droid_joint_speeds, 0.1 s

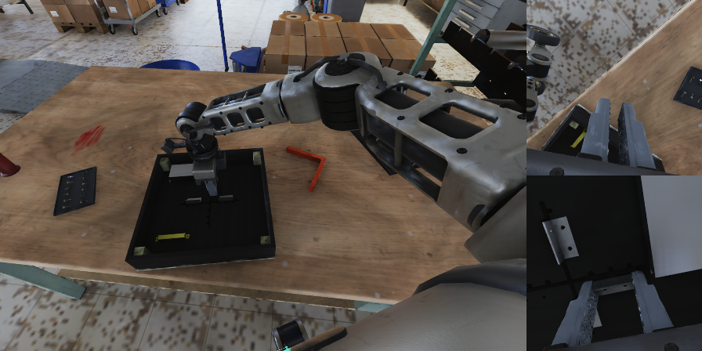R joints 82 6 -110 62 -87 68 -19, 506 -20 799, 0 0 -100, 97 -24 0, 35. L joints 120 69 -114 109 -79 91 -40, 399 330 1016, -1 1 -100, 98 19 0, 10. Torso joints 409. Base. Head -20 50. Camera 113 -26 1278, 61 -21 -77, -33 -94 0

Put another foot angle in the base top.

[-0.03, 0.03, -0.01, 0.03, -0.03, -0.07, 0.01, 0.82, 0.00, 0.00, 0.00, 0.00, 0.00, 0.00, 0.00, 0.91, 0.000, 0.000, 0.000, 0.00, 0.00, 0.00]
